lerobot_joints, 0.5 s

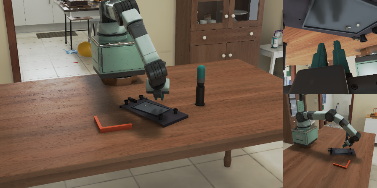R joints 6 76 14 57 6 85 25, 491 46 77, -61 30 -74, -42 -91 -2, 15. Camera 1975 -529 685, -89 30 -35, 32 95 -1
{"j1.pos": 5.5, "j2.pos": 76.4, "j3.pos": 14.0, "j4.pos": 57.2, "j5.pos": 5.7, "j6.pos": 85.2, "j7.pos": 25.0, "grip.pos": 16}

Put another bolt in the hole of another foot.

{"j1.pos": 0.4, "j2.pos": 81.1, "j3.pos": 13.0, "j4.pos": 50.0, "j5.pos": -3.9, "j6.pos": 97.1, "j7.pos": 12.3, "grip.pos": 16}
